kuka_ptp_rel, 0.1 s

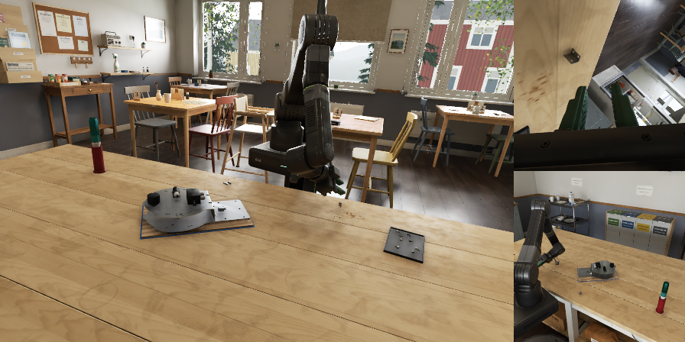R joints -38 58 86 50 77 -102, 288 335 838, -76 36 -54, -65 -47 60, 27. Torso joints 463. Base. Camera 1258 608 1227, -80 -50 -34, -55 84 5

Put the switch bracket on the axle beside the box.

PTP_REL {A1 -1.01, A2 0.06, A3 -0.92, A4 -2.04, A5 -0.04, A6 -5.15}
GRIP(31.0)
